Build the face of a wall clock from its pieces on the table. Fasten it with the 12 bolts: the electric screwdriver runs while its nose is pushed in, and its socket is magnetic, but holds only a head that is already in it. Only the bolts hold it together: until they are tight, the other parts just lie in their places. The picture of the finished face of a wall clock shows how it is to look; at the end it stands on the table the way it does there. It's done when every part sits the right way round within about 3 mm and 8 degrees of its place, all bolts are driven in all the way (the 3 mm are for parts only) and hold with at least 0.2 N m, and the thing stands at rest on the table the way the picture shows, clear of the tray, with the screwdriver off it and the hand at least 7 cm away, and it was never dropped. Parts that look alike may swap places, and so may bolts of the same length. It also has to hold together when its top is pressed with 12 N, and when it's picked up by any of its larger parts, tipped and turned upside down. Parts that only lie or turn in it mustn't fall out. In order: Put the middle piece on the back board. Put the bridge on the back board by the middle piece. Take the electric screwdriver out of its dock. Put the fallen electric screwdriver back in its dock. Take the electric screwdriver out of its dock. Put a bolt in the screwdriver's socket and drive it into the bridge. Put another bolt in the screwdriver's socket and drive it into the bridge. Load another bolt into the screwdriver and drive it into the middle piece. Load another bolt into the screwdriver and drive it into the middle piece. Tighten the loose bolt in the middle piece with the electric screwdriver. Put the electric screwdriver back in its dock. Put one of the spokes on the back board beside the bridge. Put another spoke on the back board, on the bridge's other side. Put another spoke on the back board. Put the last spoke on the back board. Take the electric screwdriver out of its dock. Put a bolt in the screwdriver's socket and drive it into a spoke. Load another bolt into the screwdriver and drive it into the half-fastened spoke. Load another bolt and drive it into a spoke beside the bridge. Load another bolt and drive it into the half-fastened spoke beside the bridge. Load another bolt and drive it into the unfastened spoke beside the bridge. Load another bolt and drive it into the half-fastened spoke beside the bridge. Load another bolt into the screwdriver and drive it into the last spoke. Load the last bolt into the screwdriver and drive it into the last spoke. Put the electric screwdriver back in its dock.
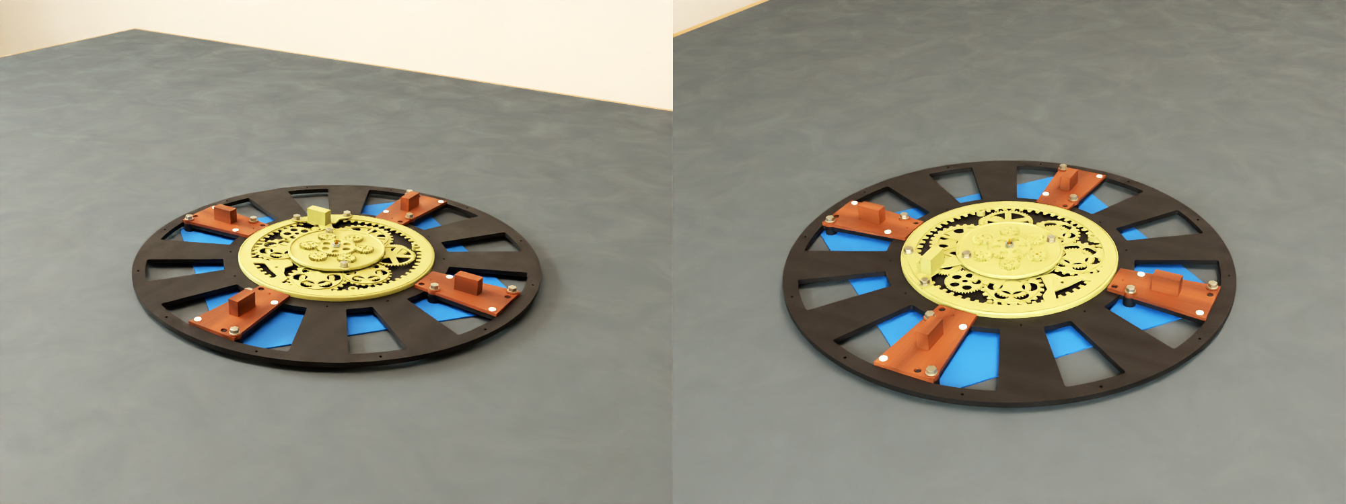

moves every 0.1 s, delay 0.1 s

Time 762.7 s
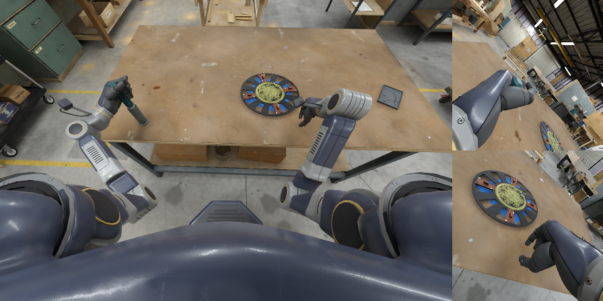C564 R575622344500600500518500598014t515527624i515567625m506544574r490540566l478539559e557627269 L416598367591494542542511410000t535433602i520461570m506461571r490464568l476463568e430626265 E500564

Li501496492m500497492r500497488l502498485
Li501496492m500497492r500496488l503497483
Lt499501500i501495491m500497492r500494489l503496483
Lt498500500m500496492r500493490l502495482
Li500494492m500495492r499492490l502494482
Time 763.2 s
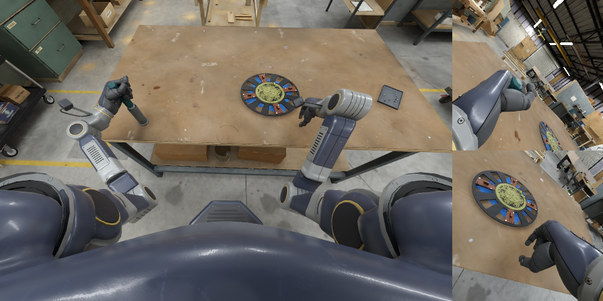C564 R575622344500600500518500598014t515527624i515567625m506544574r490540566l478539559e557627268 L416598366591494541542512410000t536436602i521462567m506463567r491467563l476465565e430626266 E500564

Lt498499499i500493492l502493482
Lt498499499i500492492m499494492r499491490l502493481
Li501492491r499490490
Lt498499499i501492491m499493491r499489490l502493482
Lt499498499i501491491
Lm500492491l502493480
hold
Ll502493480
Lm499491491l502493481
Ll502493480
Lt499498500r499489491l502493481
Ll502493480
Ll502493481
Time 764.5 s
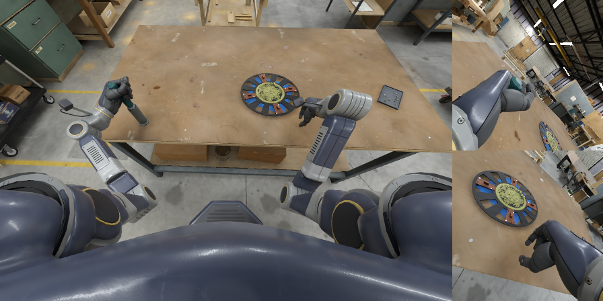C564 R575622344500600500518500598014t515527624i515567625m506544574r490540566l478539559e557627269 L416598366591493541541512410000t534435602i520461566m505462566r491467562l477466564e430626266 E500564

Ll502493480
Lt499497498
Lm500492490
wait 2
L497498497
L498496499
L499493500t499497498
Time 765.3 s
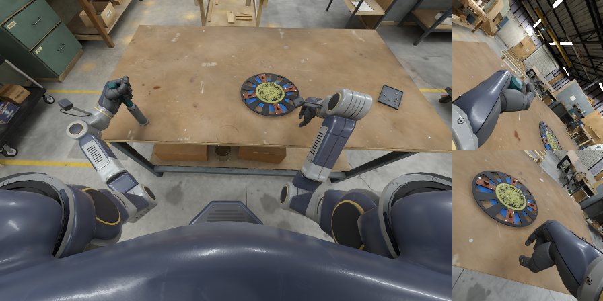C564 R575622344500600500518500598014t515527624i515567625m506544574r490540566l478539559e558627268 L416598367591493541541512410000t534435602i520461567m506462567r491467563l479468560e430626266 E500564

L500486500r498490490
L501478500l500491484
L502473500
L502470500499500501500
L501470499m499493489e489495505
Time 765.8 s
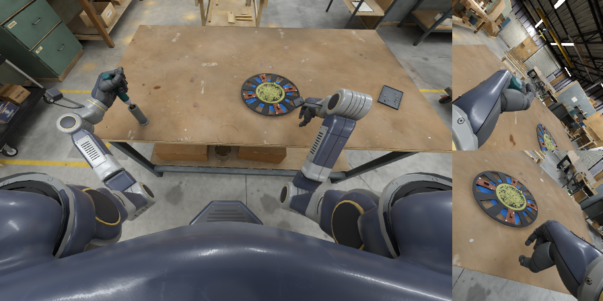C564 R575622344500600500518500598014t515527624i515567625m506544574r490540566l478539559e558627269 L416588367591494542542510410000t534435602i520461567m506462567r490467563l478468560e429625267 E500564

L501470498t499498497
L502471499
L502471499500500501500i500492490l500491485
L502472499r499489491
L501473498t499498499
